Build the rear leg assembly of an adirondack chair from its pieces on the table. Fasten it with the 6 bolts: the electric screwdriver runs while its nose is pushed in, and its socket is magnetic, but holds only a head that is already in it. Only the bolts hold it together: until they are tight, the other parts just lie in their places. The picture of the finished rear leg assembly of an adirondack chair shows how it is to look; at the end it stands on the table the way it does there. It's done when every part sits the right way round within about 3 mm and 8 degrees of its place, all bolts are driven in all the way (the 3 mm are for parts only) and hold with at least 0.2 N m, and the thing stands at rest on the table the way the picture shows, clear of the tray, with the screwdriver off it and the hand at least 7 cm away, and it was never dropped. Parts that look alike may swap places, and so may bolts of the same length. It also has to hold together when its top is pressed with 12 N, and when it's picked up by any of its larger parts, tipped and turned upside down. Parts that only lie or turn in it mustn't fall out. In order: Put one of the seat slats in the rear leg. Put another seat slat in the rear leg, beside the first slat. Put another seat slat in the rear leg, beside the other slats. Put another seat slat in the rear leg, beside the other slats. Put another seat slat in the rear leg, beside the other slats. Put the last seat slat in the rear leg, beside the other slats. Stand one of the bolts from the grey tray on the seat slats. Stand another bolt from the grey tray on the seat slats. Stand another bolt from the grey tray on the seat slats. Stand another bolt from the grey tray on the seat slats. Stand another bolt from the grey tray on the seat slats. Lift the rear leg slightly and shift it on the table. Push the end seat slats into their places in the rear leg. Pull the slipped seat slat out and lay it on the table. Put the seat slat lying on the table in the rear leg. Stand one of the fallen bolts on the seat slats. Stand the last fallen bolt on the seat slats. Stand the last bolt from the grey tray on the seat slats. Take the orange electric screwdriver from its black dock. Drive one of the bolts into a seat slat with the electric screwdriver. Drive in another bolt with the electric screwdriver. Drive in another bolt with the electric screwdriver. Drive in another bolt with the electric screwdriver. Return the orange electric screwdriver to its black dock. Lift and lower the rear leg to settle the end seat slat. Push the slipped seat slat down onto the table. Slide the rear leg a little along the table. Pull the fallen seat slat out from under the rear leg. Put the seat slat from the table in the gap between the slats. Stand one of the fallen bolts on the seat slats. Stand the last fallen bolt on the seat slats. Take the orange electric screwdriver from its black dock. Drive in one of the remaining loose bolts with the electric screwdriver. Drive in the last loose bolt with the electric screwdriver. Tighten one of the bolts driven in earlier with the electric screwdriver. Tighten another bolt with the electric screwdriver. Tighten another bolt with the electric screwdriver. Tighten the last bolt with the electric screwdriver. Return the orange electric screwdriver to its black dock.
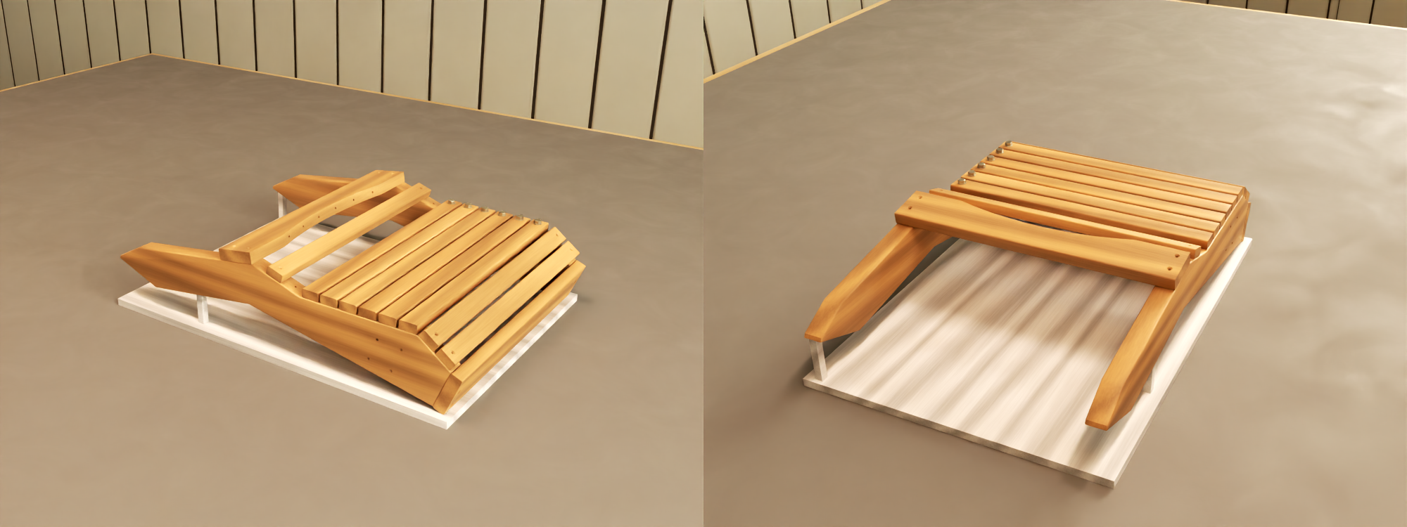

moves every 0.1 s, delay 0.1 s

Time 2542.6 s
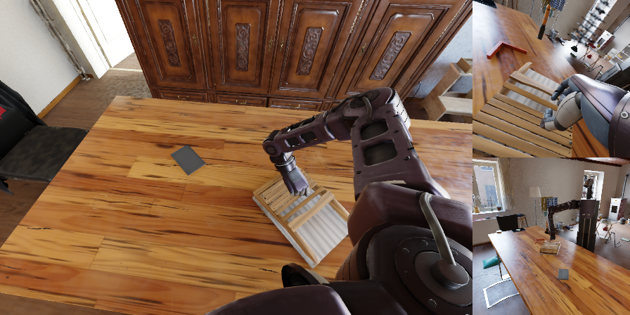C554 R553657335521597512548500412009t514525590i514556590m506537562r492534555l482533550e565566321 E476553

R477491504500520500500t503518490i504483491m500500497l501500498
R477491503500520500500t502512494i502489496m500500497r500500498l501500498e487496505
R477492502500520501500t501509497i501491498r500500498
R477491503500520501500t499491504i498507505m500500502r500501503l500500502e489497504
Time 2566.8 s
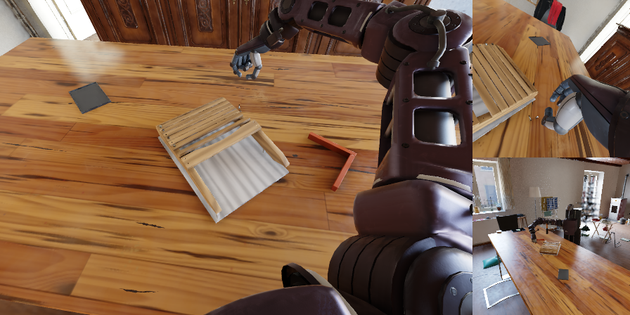C554 R508584381488598483415499553006t514527591i515553592m505537562r492534556l482533550e566536321 E476553

Re504518501
Re504519501
R499500498e502519501
Re501518501
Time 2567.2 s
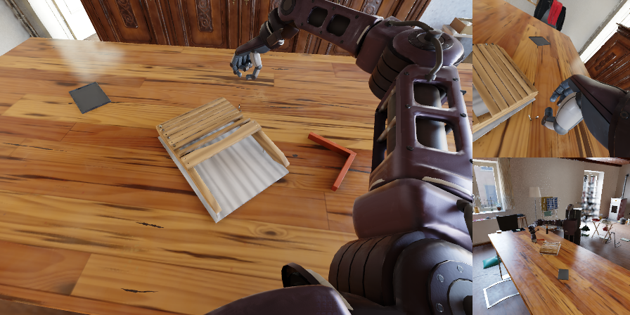C554 R508584381488598483415499553006t514527591i515553592m505537562r492534556l482533550e567543322 E476553

Re500520501
Re499519502
Re498519502
R500500499e497518501
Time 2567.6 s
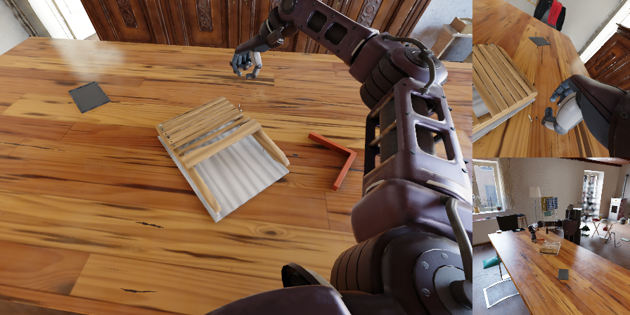C554 R508583381488598483415499553006t514527591i515553592m505537562r492534556l482533550e567549322 E476553

hold
hold
hold
hold
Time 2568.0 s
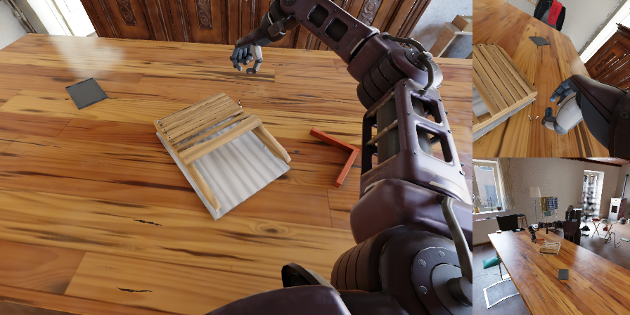C554 R508579381488598483415499553006t514527591i515553592m505537562r492534556l482533550e566550322 E476553

hold
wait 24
R499500499500501500500
R499503499500503500500
R500510500500507500500
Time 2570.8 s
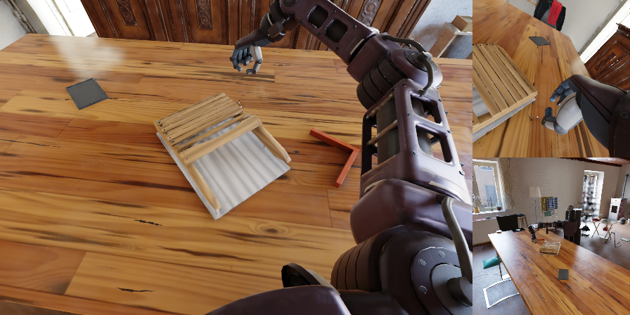C554 R508580381487598483415499553006t514527591i515553592m505537562r492534556l482533550e566550323 E476553

R500517501500511500500
R500524501500515500500
R500529501500517500500
R500530501501517500500
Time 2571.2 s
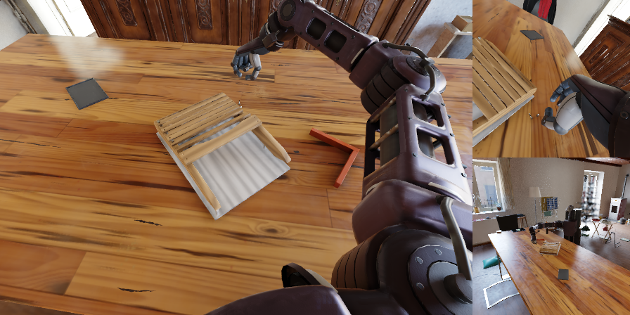C554 R508586381485598484423499564006t514527591i515553592m505537562r492534556l482533550e569552321 E476553

R501529501501514500500
R500527500500510500500
R499525499500505500500
R499522499500502500500
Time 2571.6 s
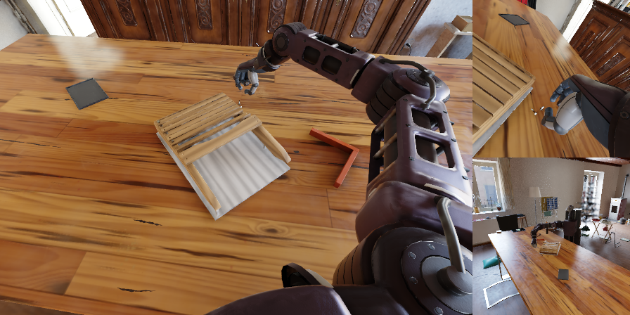C554 R508597382483598487437499577006t514527591i515553592m505537562r492534556l482533550e572556320 E476553

R499516499
R499510499
R499504499
R499501499
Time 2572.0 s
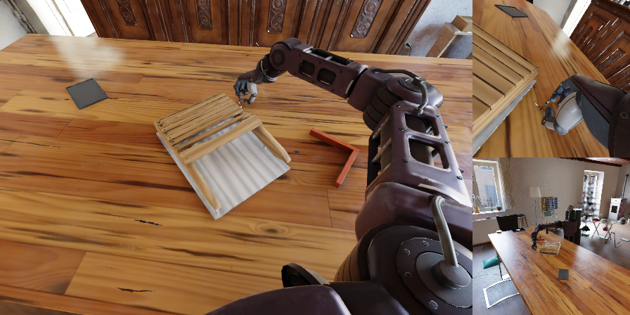C554 R508604382482598488438499578006t514527591i515553592m505537562r492534556l482533550e572559319 E476553

hold
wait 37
R499500499
R498501498500498500500
R496504496500495500500
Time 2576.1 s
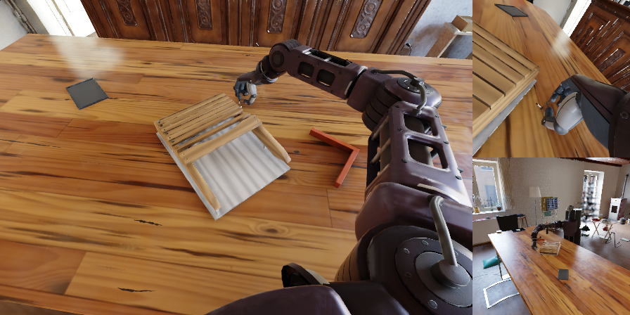C554 R508605382482598488438499578006t514527591i515553592m505537562r492534556l482533550e572559320 E476553

R493506494500492500500
R493508494500492500500e496501502
R495509495500495500500
R498508497500498500500
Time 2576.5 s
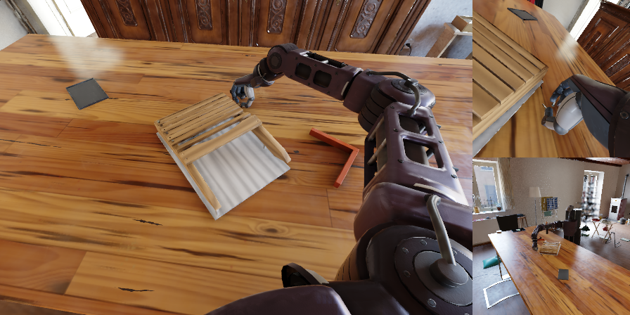C554 R506608380483598486431499572005t514527591i515552591m505537562r492534556l482533550e571560320 E476553

R499504498500499500500
R499501499
hold
Rm500500501
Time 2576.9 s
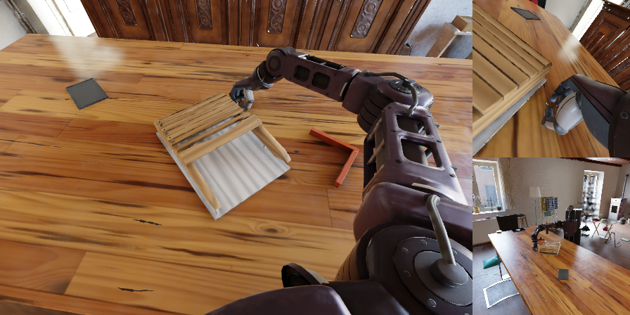C554 R505609380484598486430499571006t514527591i515552592m505537562r492534556l482533550e570561320 E476553

hold
hold
hold
R500502499
hold
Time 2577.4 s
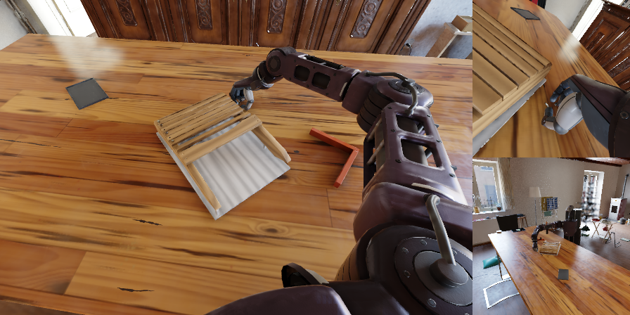C554 R505609380483598486430498571006t514527591i515552592m505536562r492534556l482533550e570561320 E476553

R500503499m500500502
R499499499
R499499499
Rm500501501
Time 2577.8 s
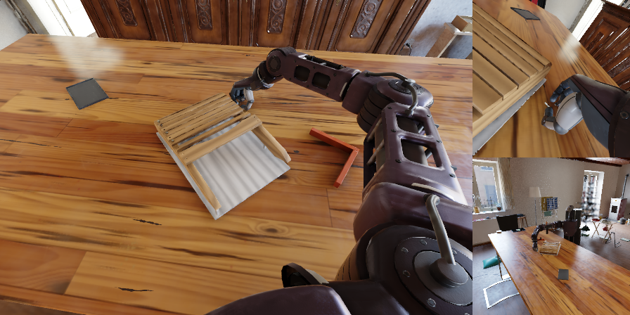C554 R505609380484598486430499571005t514527591i515553592m505536563r492534556l482533550e570561320 E476553

hold
hold
hold
hold
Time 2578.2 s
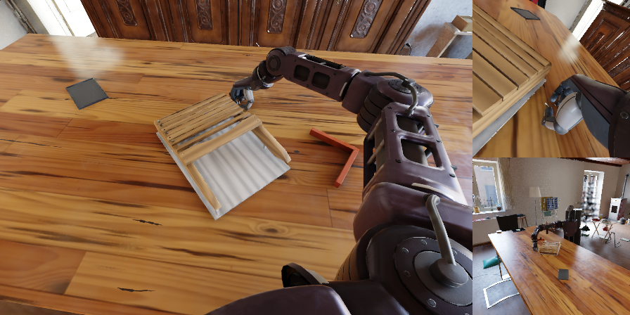C554 R505609380484598486430499571006t514527591i515553592m505537563r492534556l482533550e570561320 E476553

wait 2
R500501499t501501499i500499499
Rt501504498i501496498m500500498r500500498l500500499
R500500499t501505498i501495498m500500497l500500498
Rr500500497
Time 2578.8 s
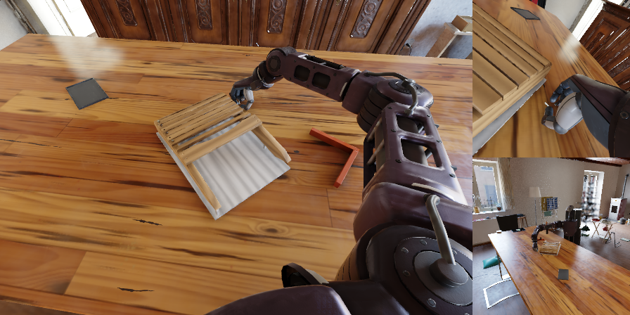C554 R505609380484598486430499571003t515529589i516551590m505537561r492534555l482533550e570561320 E476553

R499500499t500503499i500497499m500500497l500500498
Rr500500498l501500498
Ri500499500m500500497r500500498
Rt500502500i500498500m500500497r500500498l500500498
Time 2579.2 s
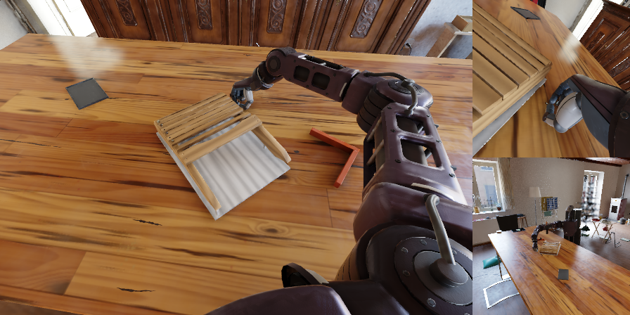C554 R505609380484598486430499571000t515532588i516547589m505537558r492534552l483533547e570561320 E476553

R500500499r500500498l500500498
R500501499t500502500i500498500m500500498r500500498l500500498
Rm500500498r500500498
Rt500502500i500498500r500501498l500501499
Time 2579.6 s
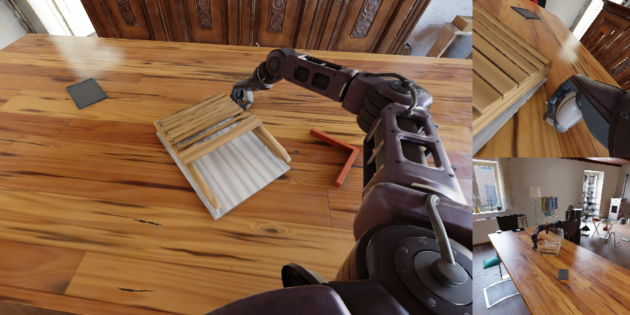C554 R505610380484598486430499571000t515534588i516545590m505537555r492534550l483533545e570561320 E476553

R499500499t500502500m500501498l500501499
R499501499i500498500
Rt500503499r499501499l500501499
Rt500502499
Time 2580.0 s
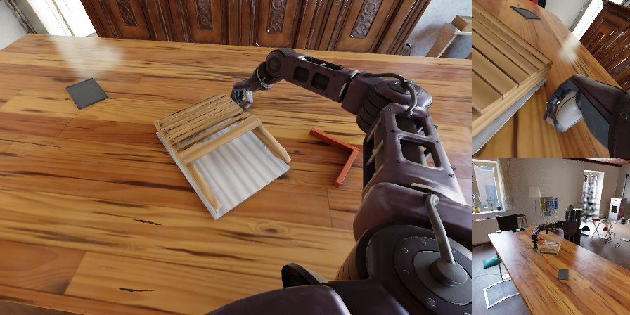C554 R505610380484598486430499571000t515534589i516544590m505538553r492535548l482534544e570561320 E476553

Rt500503499i500498500
hold
Rr500501499
hold
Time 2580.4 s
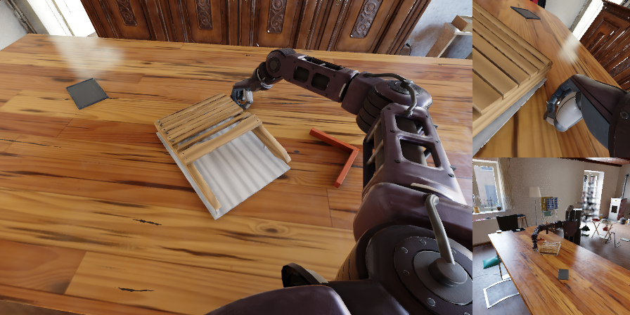C554 R505610380483598486430499571000t515534589i516544590m505538553r491535548l482535543e570561320 E476553

Rt500504499
hold
Rt500503499
R500499499
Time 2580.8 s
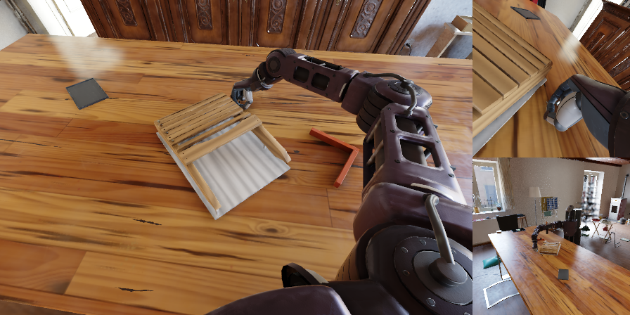C554 R505610380483598486430499571000t515535589i516544590m505538553r491536547l482535543e570561320 E476553

R500495499t500502499m500500501r500500501
R500494499i500499500r500499501l500500501
Rm500499502r500499502
Rm500499502l500499502
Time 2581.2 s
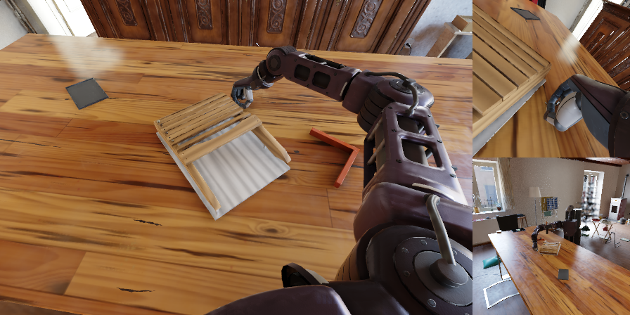C554 R505608380484598486430499571000t515535590i516544591m505538554r492536548l482535543e570560320 E476553

hold
Rm500500502r500500501
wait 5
Rt500501500
R500500500
Rr500500501
R500499500t500502499
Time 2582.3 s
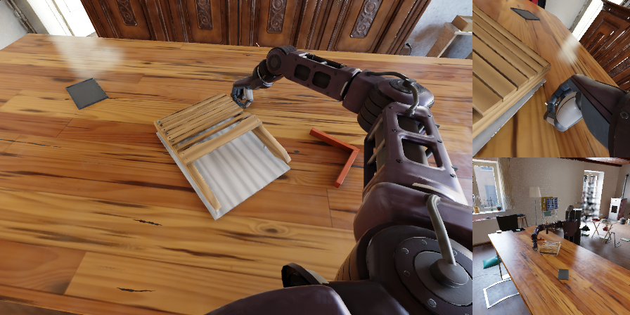C554 R505608380484598486430499571000t515534590i516544591m505537556r492535550l482534545e570560320 E476553

Rl500500501
R500499499
Rm500500501
hold
Rt500501500i500499500
Rt500497500i499503500m500500502r500499502l501499502
Rt500493501i499507501m500501503r500499504l501499503
Rt500492501i499507501m500501503
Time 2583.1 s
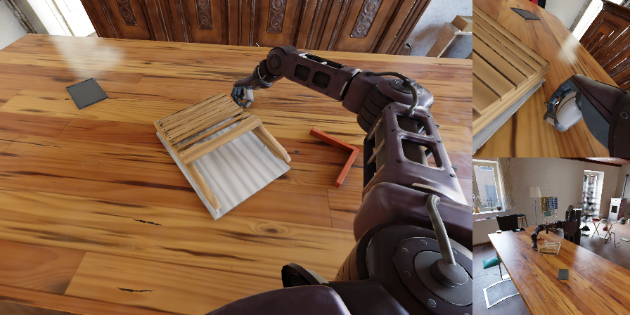C554 R506608380484598486430499571000t514534590i516545591m505537557r492535551l482534546e570560320 E476553

Ri499505500m500500502r500499503
Rt500497500m500500502l500500501
Ri500501500r500500501l500500501
Rm500500501
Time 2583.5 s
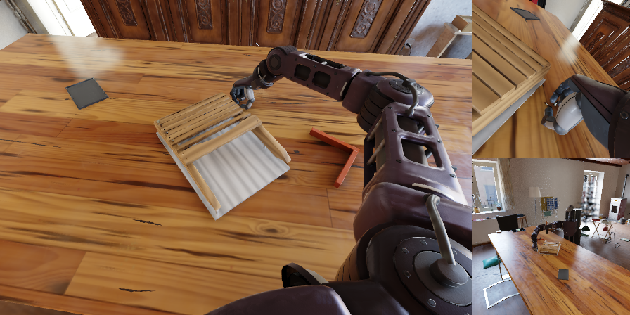C554 R506608380484598486430499571006t514526591i515552592m506537561r492534556l482533550e570561320 E476553

hold
Rm500499501
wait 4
R500498499
R500496499
R500494500
R502493501
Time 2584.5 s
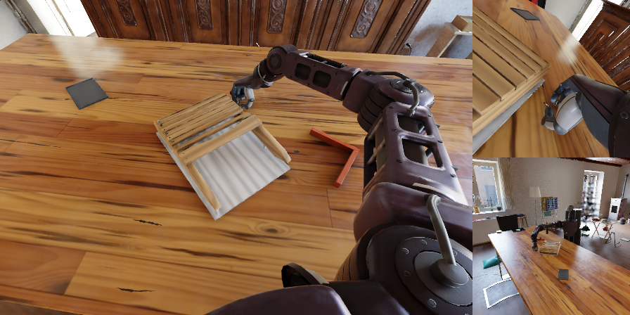C554 R506608380484598486430499571006t514526591i515552592m506536562r492534556l482533550e570560320 E476553

R505493504
R507494506
R506495505
R503497503
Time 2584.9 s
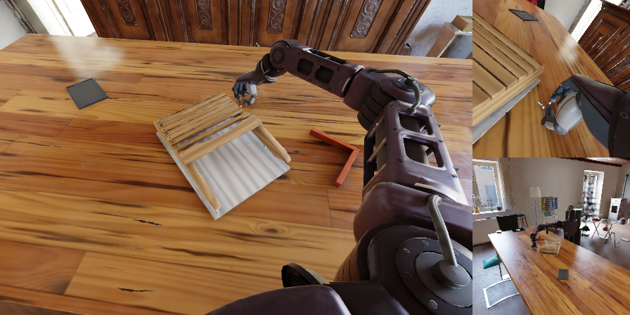C554 R508605382484598486430499571006t514526591i515552592m506536562r492534556l482533550e570560320 E476553

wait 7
R500499499
hold
hold
hold
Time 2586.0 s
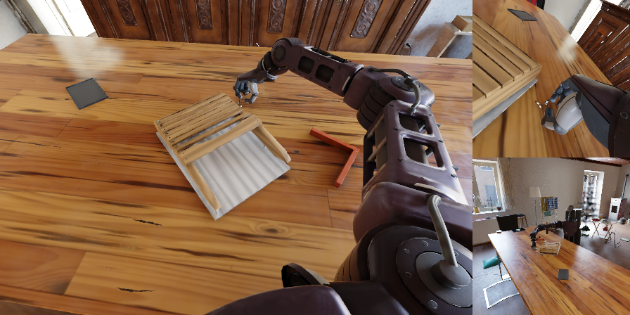C554 R508605383484598486430499571006t514526591i515552592m506536562r492534556l482533550e570559320 E476553

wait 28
R498501498501501500500
R496503496501502500500
R493505494500503500500
R491507493500504500500
R492509494500504500500
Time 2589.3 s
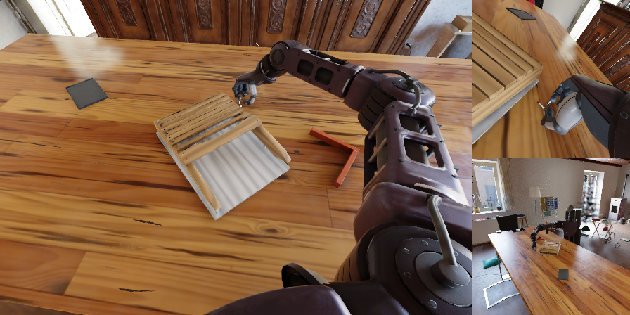C554 R507606382483598487431498573006t514526591i515552591m506536562r492534556l482533550e570560320 E476553

R495511495
R498508498
R499503498
R499503498i499502501
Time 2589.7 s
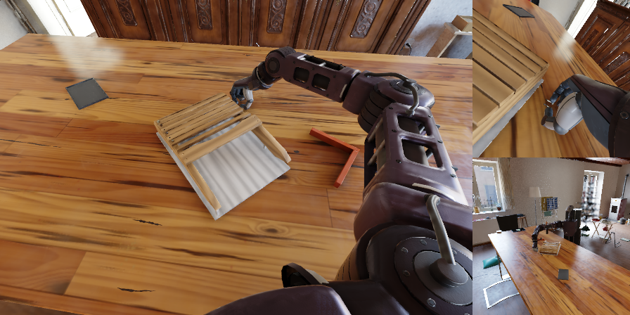C554 R505609381482598487434498575005t514526591i515551591m506536562r492534556l482533550e570561320 E476553

hold
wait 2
Ri499502502
hold
R500501499
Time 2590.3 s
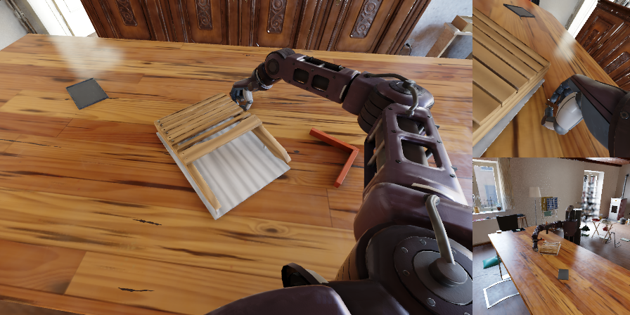C554 R505609381483598487434498575005t514526591i515552591m506536562r492534556l482533550e570561320 E476553

R500502500
R500503500i499502502
R499500499
R500499499i499503502
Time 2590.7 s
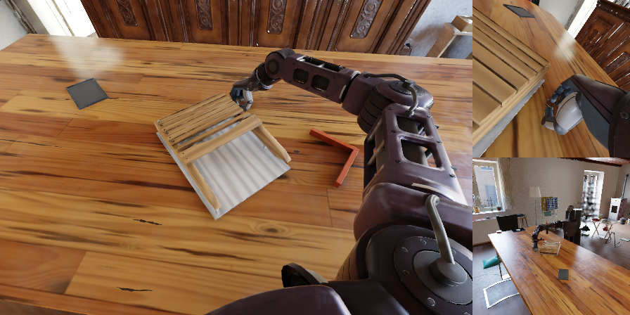C554 R505609381482598488434498575005t514526591i515551591m506536562r492534556l482533550e570561320 E476553

Ri499503502
hold
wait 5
R500501500t500503500i500498501
Rt500503499i500497499m500500499r500500499
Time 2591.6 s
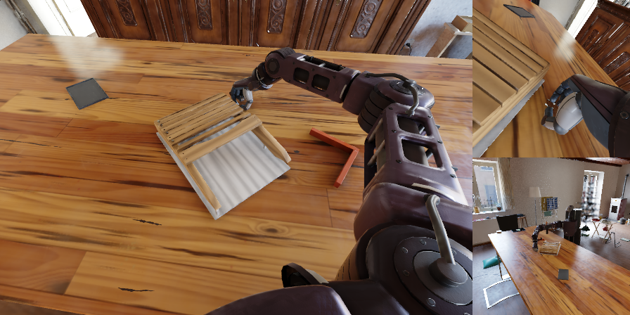C554 R505609381483598487434498575006t514526591i515553592m506536562r492534556l482533550e571561320 E476553

Rt501505498i501495498m500500497r500500497l500500498
R500500499t501505498i501495498
Rt500502499i500498499m500500497l501500498
Rt500502499i500498499m500500497r500500498l501500498
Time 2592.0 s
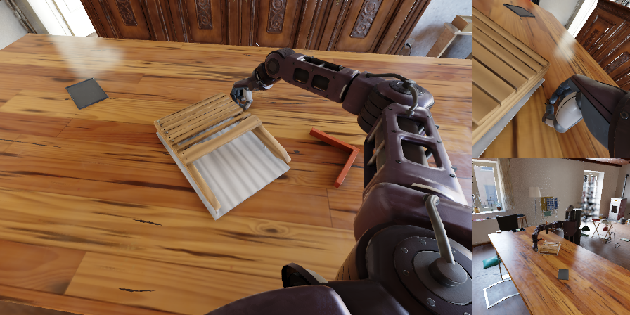C554 R505609381483598487434498575000t515532589i516547590m506536560r492534553l482533548e570561320 E476553

R499499499t500502499i500498499r500500498
Rt500502500m500500497r500500498l500500498
R499500499t500501501i500499501r500500498l500500498
Rt500502500i500498500m500500497r500500498
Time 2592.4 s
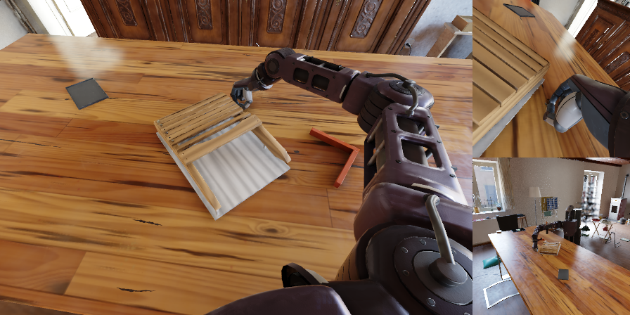C554 R505609381483598487434498575000t515533588i516545589m506537556r492534551l483533546e570561320 E476553

R500500499r500500498l500501498
R500500499t500503499i500497499m500501498r500501498
R500501499
Rm500501499r500501499l500501499
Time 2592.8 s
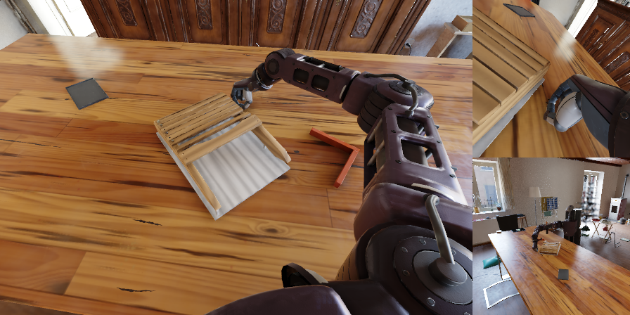C554 R505609381483598487434498575000t515534589i516544590m506537554r492534549l482534544e570561320 E476553

Rr500501499
Rt500503499i500498500
Rl500501499
Rr499501499
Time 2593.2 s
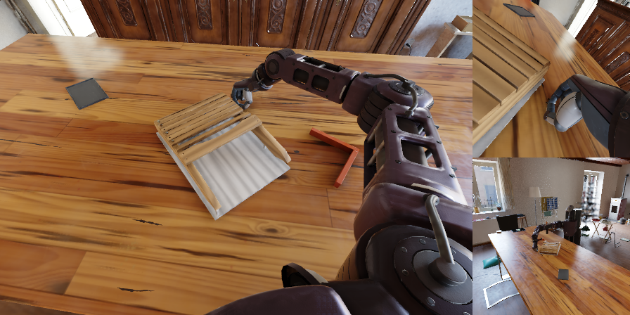C554 R505610381483598487434498575000t515535589i516544590m506538553r492535548l482535543e570561320 E476553

hold
R499498499t500502499
R500495499t500502500i500499500r500500501l500499501
R500493500i500499500m500500501
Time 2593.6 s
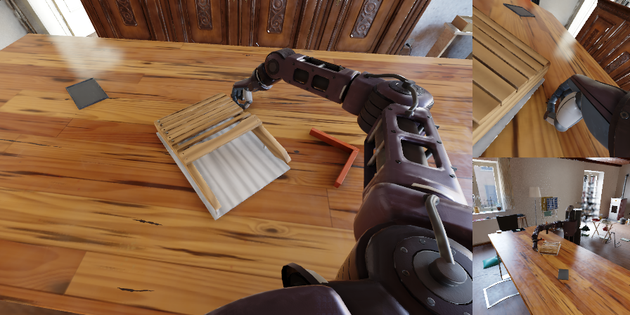C554 R505609381483598487434498575000t515534589i516544590m506538553r491536547l482536543e570561320 E476553

Rm500500502r500500502l500499502
R499497499r500500501
Rm500499502r500499501l501500501
Rr500499501l501500501
hold
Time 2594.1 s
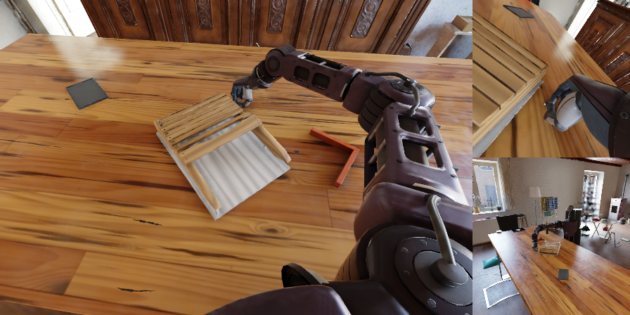C554 R505608381483598487434498575000t514535590i516544591m506537555r491535549l482534545e571560320 E476553

Rt500499500i500501500m500500502r500500502l500500501
Rt500495501i499505501r500500503l501499502
Rt500492501i499507501m499500506r500500503l500499502
Ri499507501r500500503
Rl500500501
Ri500502500m500500502r500500502l500500501
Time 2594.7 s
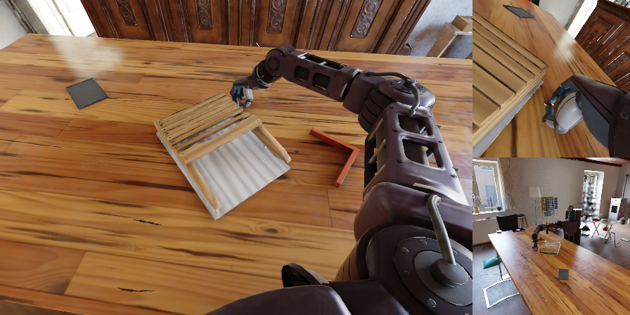C554 R505608381483598487434498575003t514528591i515551592m505536561r491535553l482533547e571560320 E476553

Rl500500501
Rl500500501
Rr500499501l500500501
Rl500500501
Rl500499502
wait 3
R500498499
R500496500
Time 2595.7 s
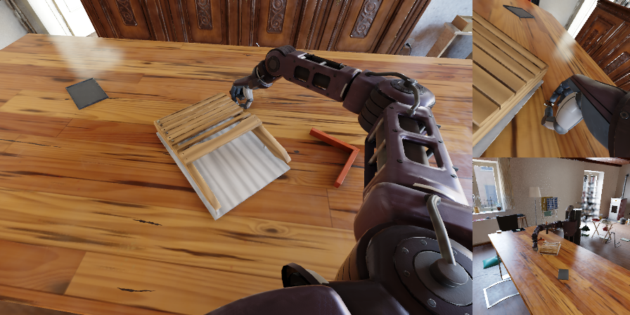C554 R505608381483598487434498575006t514527591i515553592m505536562r491534555l482532550e571560320 E476553

R501493501
R502492502
R506493504
R507495505
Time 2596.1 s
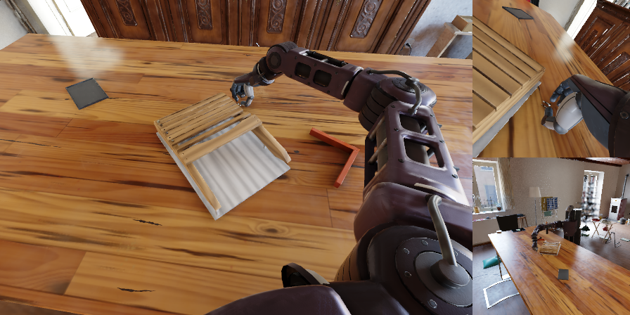C554 R506606381483598487434498575006t514527591i515553592m505536562r491534555l482532550e571560320 E476553

R506496505
R503498502
hold
R500499499
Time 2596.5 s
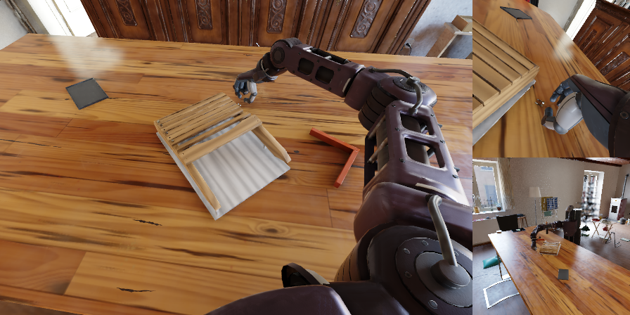C554 R508605383483598487434498575006t514527591i515553592m505536562r491534555l482532550e570559320 E476553

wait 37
R498501498500501500500
R496502496
R493505494500501500500
R491507493500501499500
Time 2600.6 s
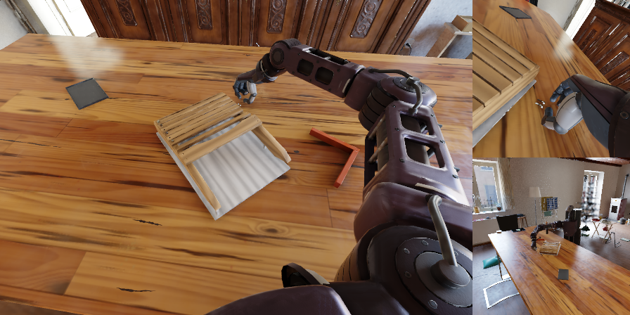C554 R507605383482598487435498576006t514527591i515553592m505536562r491534555l482532550e571560320 E476553

R492509494
R495508496500501500500
R498505498
hold
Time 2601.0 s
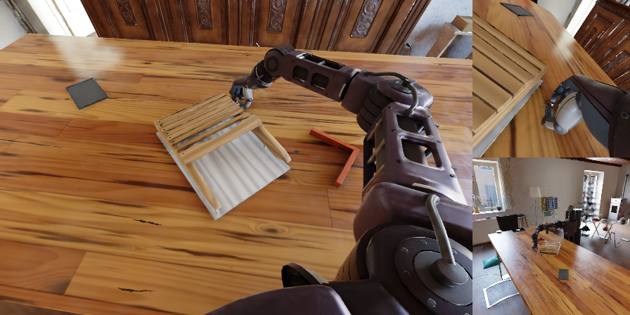C554 R505608381483598487435499576006t514527591i515553592m505536562r491534555l482532550e570561320 E476553

hold
hold
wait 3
R499500499
R499501499i499500500
